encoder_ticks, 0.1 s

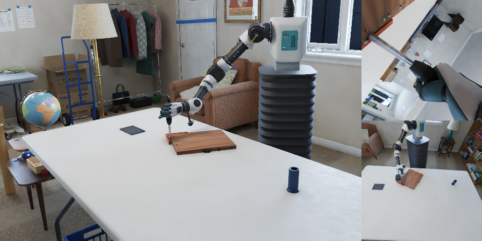R joints -9 46 56 -85 -38 59, 362 -721 161, 3 -100 -2, 100 3 2, 0, tips 35 64 103, 20 38 68, 6 37 68, -10 34 62, -23 34 56. Torso joints 420. Base. Camera 2206 -254 692, -94 -17 -29, -17 98 -4
1944,2568,2682,1083,1611,2722,0,35,64,103,20,38,68,6,37,68,-10,34,62,-23,34,56,420,0,0,2048

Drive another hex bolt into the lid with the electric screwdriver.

1926,2583,2715,1126,1606,2692,0,34,65,102,22,47,57,6,46,57,-10,43,51,-23,43,51,420,0,0,2048
